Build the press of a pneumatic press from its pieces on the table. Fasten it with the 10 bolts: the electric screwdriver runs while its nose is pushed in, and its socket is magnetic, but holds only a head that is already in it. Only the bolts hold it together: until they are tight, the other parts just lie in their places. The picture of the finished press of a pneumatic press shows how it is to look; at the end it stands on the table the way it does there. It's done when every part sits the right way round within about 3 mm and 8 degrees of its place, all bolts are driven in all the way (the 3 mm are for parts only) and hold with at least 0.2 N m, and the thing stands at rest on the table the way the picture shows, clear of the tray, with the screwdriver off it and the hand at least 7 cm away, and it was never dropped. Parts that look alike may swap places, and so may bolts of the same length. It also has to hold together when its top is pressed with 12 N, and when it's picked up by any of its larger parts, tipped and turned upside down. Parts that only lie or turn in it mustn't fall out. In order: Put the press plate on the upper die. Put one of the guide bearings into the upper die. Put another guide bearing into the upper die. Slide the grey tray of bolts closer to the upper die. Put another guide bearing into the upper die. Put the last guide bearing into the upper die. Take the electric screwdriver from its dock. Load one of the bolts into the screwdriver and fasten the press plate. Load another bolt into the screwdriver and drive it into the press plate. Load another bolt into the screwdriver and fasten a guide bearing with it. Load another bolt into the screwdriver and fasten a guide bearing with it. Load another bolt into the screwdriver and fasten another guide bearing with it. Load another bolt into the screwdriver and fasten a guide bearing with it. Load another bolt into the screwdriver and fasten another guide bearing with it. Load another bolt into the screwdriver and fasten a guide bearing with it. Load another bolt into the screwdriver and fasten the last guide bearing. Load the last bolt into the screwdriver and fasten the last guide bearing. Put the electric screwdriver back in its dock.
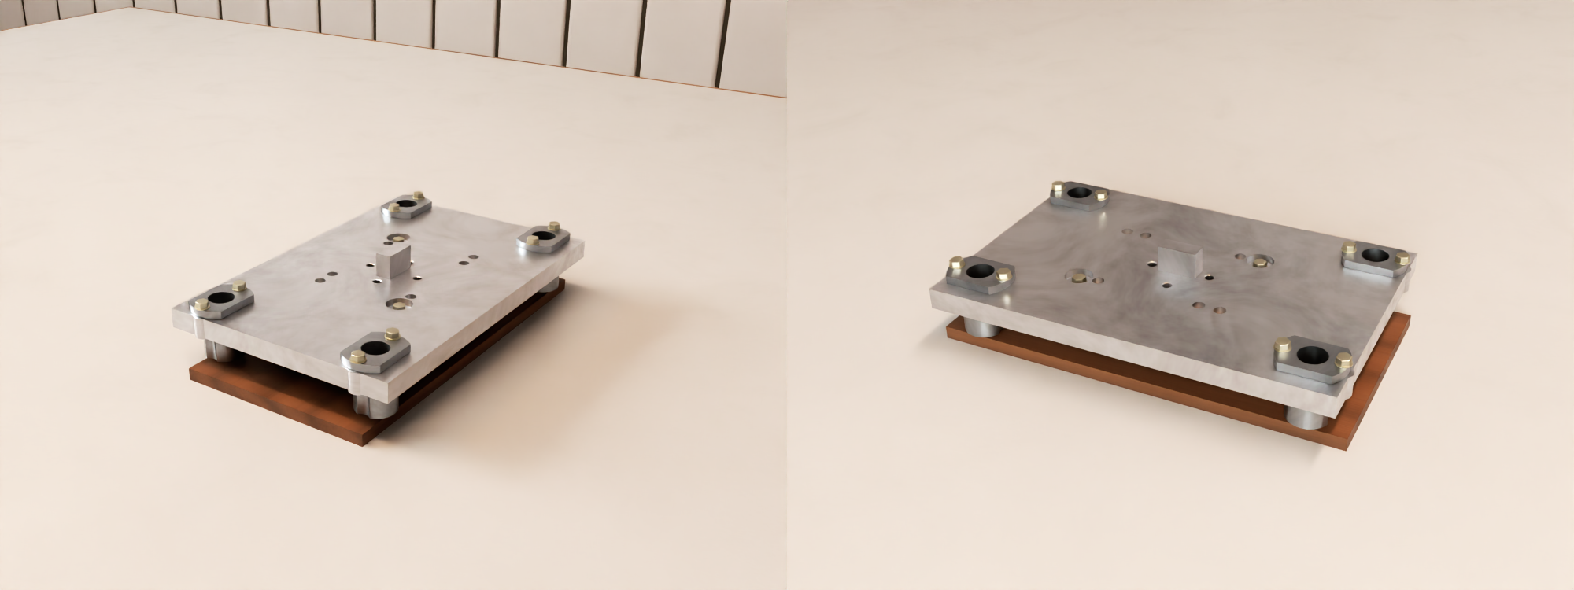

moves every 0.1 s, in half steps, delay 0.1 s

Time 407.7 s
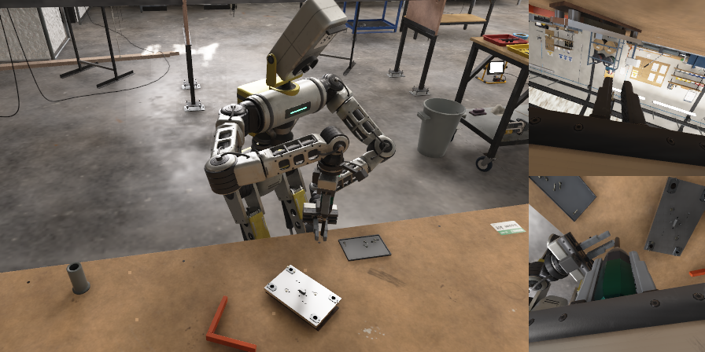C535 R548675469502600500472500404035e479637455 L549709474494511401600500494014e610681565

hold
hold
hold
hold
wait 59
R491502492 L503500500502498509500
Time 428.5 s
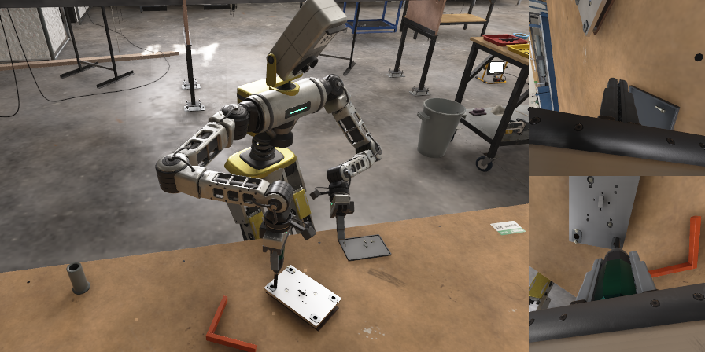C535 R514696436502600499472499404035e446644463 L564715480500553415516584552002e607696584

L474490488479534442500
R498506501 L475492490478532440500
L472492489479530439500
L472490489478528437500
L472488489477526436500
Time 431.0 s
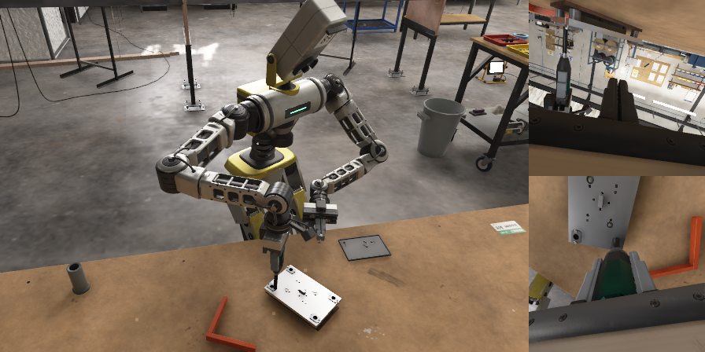C535 R514697436502600499472499404035e446644463 L549709474494511401600500494002e607690573

hold
hold
hold
hold
hold
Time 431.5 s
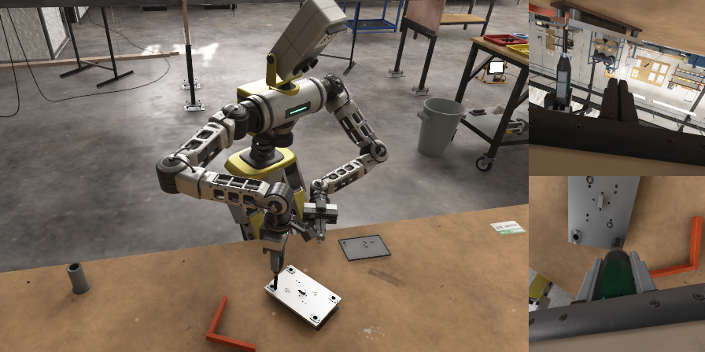C535 R514697436502600499472500404035e446644463 L549709474494511401600500494002e607690573

R500508500
R498508501
hold
hold
hold
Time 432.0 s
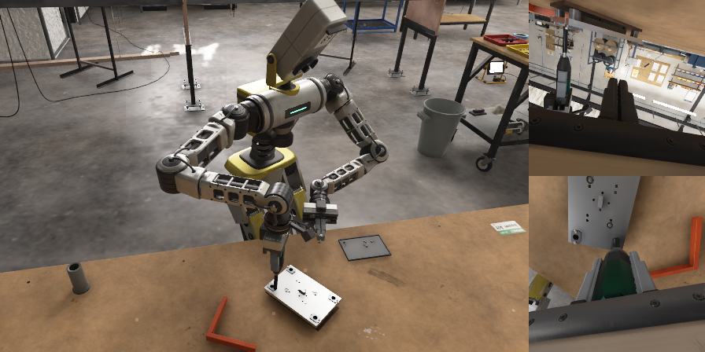C535 R514697436502600499472499404035e446644463 L549709474494511401600500494002e607690573

hold
hold
hold
hold
hold
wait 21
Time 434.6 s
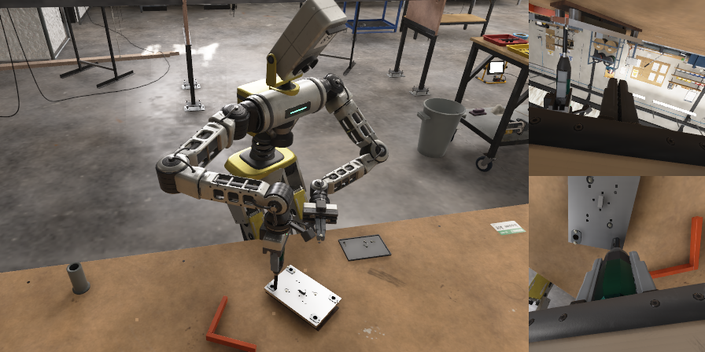C535 R514697436502600499472499404035e446644463 L549709474494511401600500494002e607690573

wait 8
R498498501
R498486501
R501472504
R509454511
R530452532e518484490
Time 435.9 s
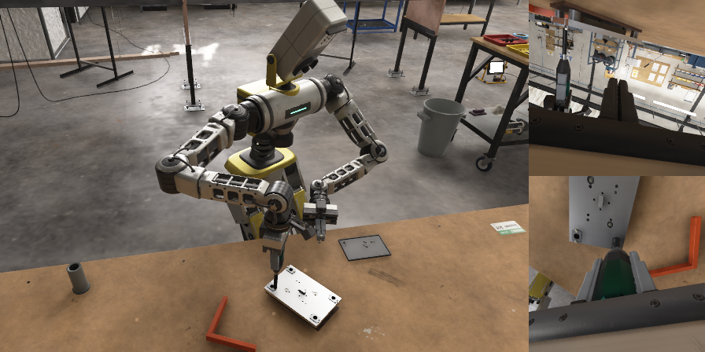C535 R514693437502600499472500404035e446643462 L548709474494511401600500494002e607690573

R550460552
R560466564
R561466569 L500500500
R563464570
R564464572
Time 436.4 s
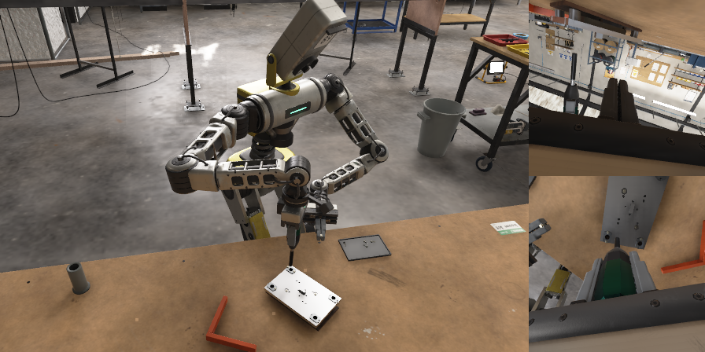C535 R526684450502600499472500404035e455641459 L549709474494511401600500494002e607690573

R564464569e568484484
R563464567
R556468563
R551476556
R537488540
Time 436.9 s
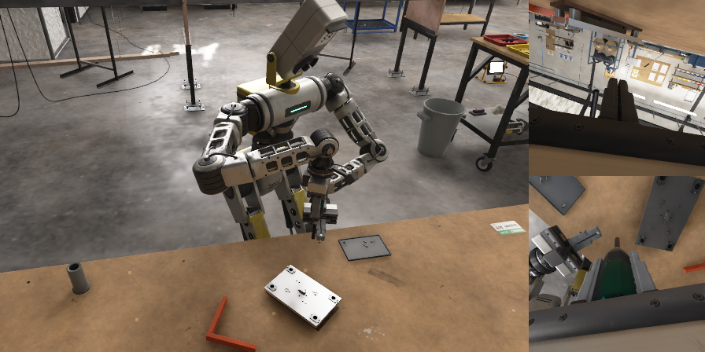C535 R544675470502600499472500404035e477638455 L549709474494511401600500494002e607690573

R522502523
R510512512
R505516506
R503514503
R500512500
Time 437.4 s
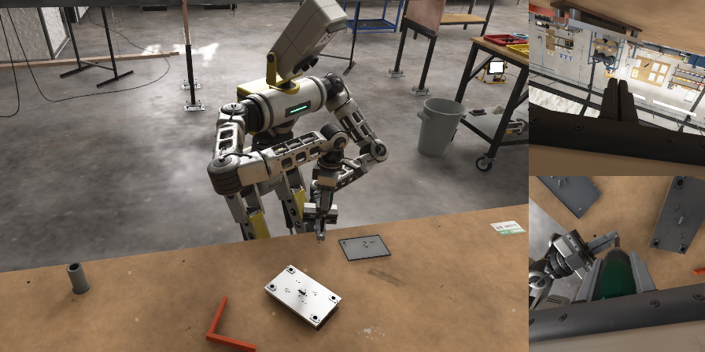C535 R549676474502600499472500404035e481638455 L549709474494511401600500494002e607690573

R500506500
hold
hold
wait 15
R499500498
R499502498
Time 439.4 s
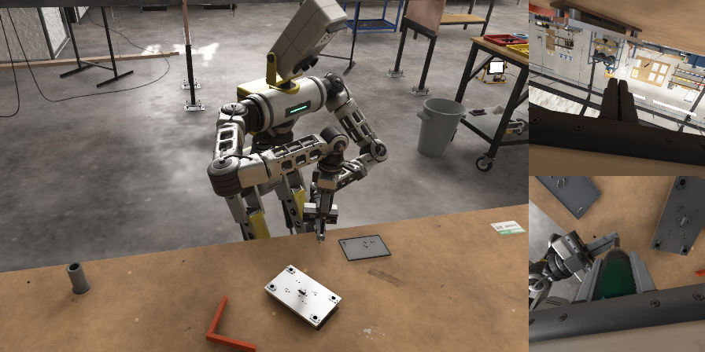C535 R549678474502600500472500404035e480639455 L549709474494511401600500494002e607690573

R500504500
R500506500
R500506500
R498506501
R498508501
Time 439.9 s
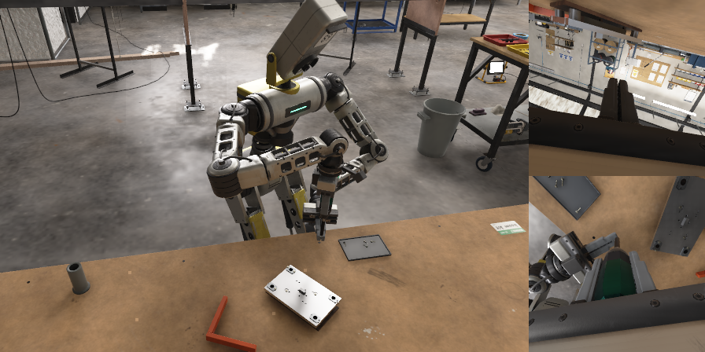C535 R549680474502600499472500404035e480640455 L549709474494511401600500494002e607690573

R498510501
R498512501
R498510501
hold
hold
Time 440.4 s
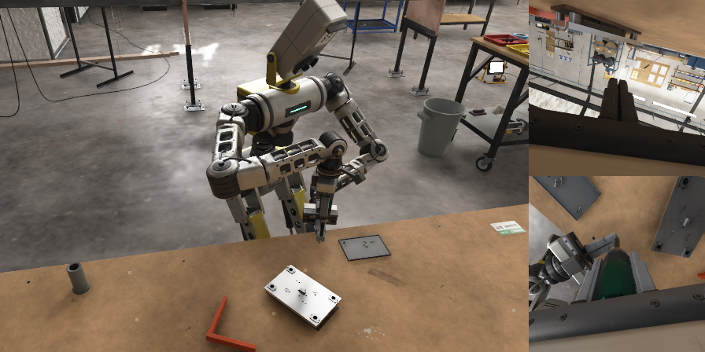C535 R549681474502600500472500404035e480641455 L549710474494512401600500494001e607689573

hold
R500502500
R498498501
R498496501
R498496501
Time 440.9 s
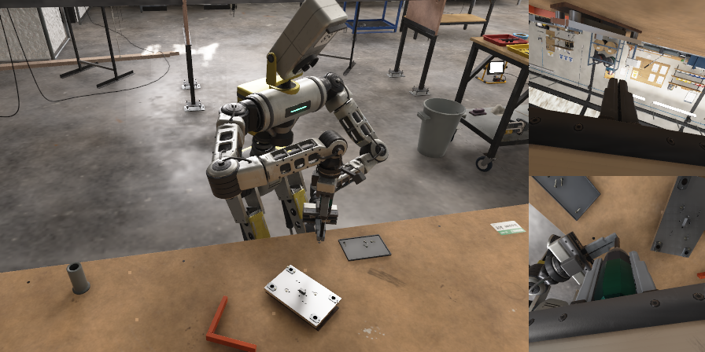C535 R549681474502600499472500404035e480641455 L548709474494512401600500494001e607689573

hold
hold
hold
hold
hold
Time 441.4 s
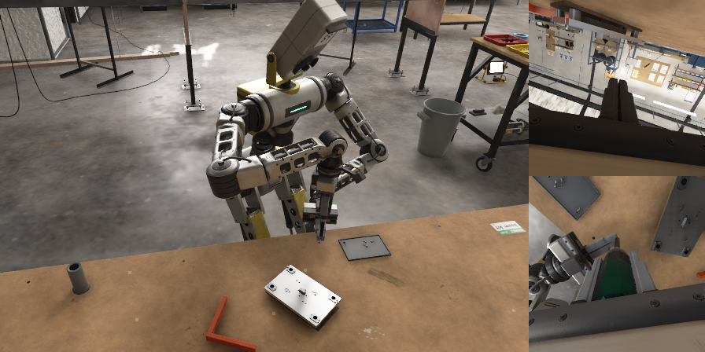C535 R549680474502600499472500404035e480641455 L548709474494511401600500494001e607689573

hold
hold
hold
hold
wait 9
L500500500500500500514
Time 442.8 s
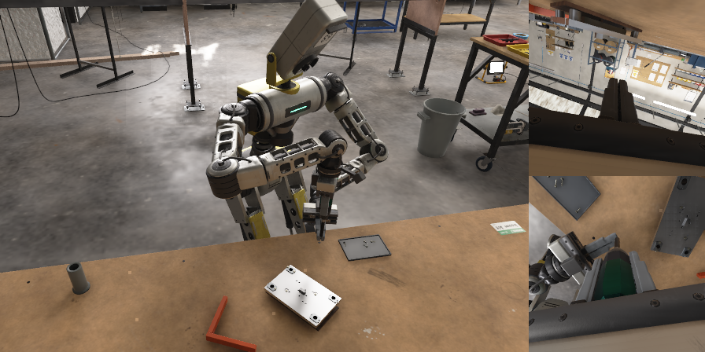C535 R549681474502600499472500404035e480641455 L548709474494511401600500494001e607690573

L500500500500500500513
hold
R501496502 L500500500
R500490494
R500480484
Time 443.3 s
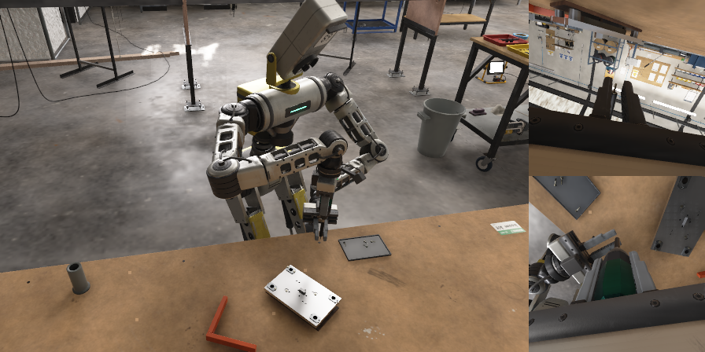C535 R549680474502600500472500404035e480641455 L549709474494511401600500494014e607689573

R500474479
R499474480
R500478484
R500482487
R499488493
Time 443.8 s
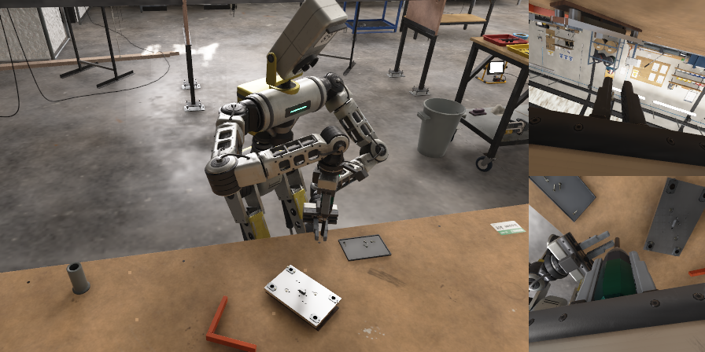C535 R548675469502600500472500404035e479638455 L549709474494511401600500494014e607689573

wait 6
R500498500
hold
hold
hold
hold
R500498500
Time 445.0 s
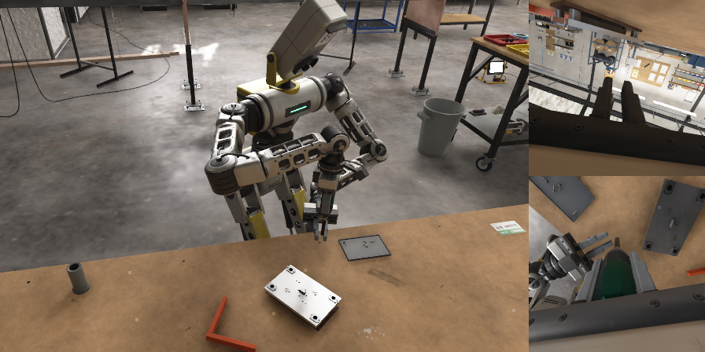C535 R548674469502600499472500404035e479638455 L549709474494511401600500494014e607689573

hold
hold
hold
hold
hold
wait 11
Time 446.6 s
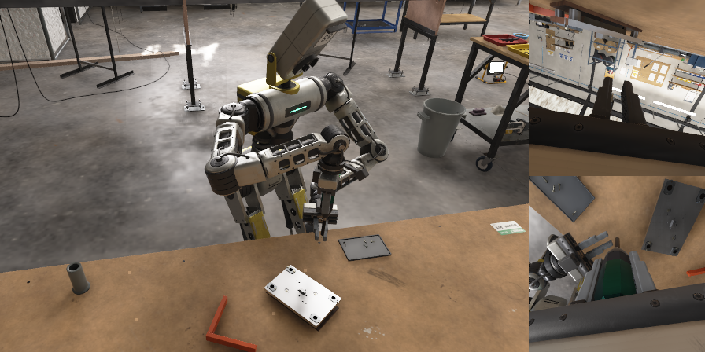C535 R548674469502600499472500404035e479638455 L549709474494511401600500494014e607689573

hold
hold
hold
hold
hold
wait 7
